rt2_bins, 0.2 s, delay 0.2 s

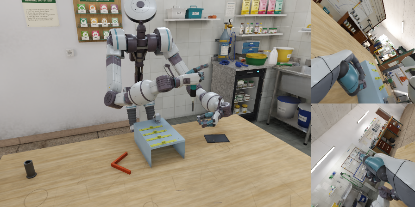R 665 198 450, -54 84 3, 84 54 4, 0, tips 84 118 98, 32 50 83, 7 49 83. L 719 162 161, -27 -96 -10, -95 25 17, 0, tips 24 -50 133, 28 -66 135, 9 -55 81. Base. Camera 1754 -470 752, -88 30 -37, 33 94 -1

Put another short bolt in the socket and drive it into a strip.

0 130 130 123 128 128 128 255 128 128 128 128 128 128 128 128 128 128 124 130 121 130 129 255 128 128 128 128 128 128 128 128 128 128 128 128
